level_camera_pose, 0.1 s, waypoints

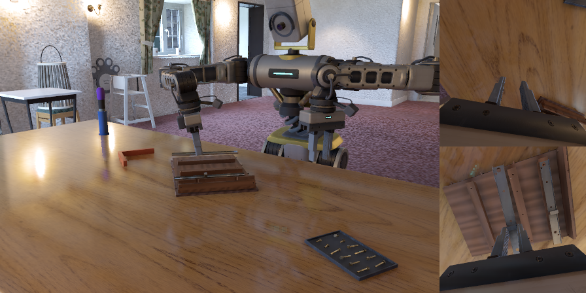R -66 307 1105, 17 99 3, 13 1 -99, 19. L 262 280 948, 0 100 0, -92 0 -38, 32. Base. Camera 1151, 0 26 97, 100 0 0
R484577526517599503513501401019 L566570487500600500408500462032 B500500500

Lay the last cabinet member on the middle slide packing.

R484577525517598503516500401000 L566570487500600500408500461032
